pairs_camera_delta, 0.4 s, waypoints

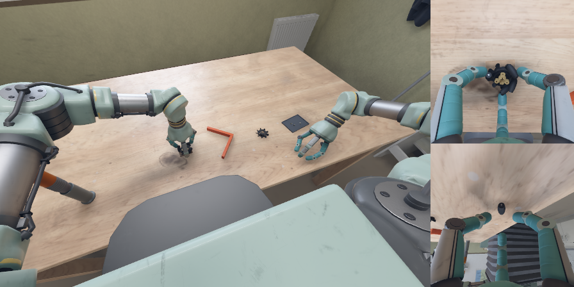R 364 41 634, -48 77 42, 24 58 -78, 44, tips 0 -30 146, 26 15 146, -26 15 146. L -132 14 654, -1 57 82, 66 -61 44, 60, tips 0 37 146, 33 -19 146, -33 -19 146. Base. Camera 1334, 0 -57 -82

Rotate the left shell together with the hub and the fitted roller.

R: grip=+1 thumb thumb_x=+0 thumb_y=+0 thumb_z=+0 index index_x=+0 index_y=+0 index_z=+0 middle middle_x=+0 middle_y=+0 middle_z=+0 | L: position x=+0 y=+0 z=+0 rotation rx=+0.2 ry=-13.3 rz=-18.8 grip=-15 thumb thumb_x=+0 thumb_y=-8 thumb_z=-2 index index_x=-9 index_y=+5 index_z=-2 middle middle_x=+10 middle_y=+5 middle_z=-2 | base forward=+0 left=+0 turn_left=+0.0
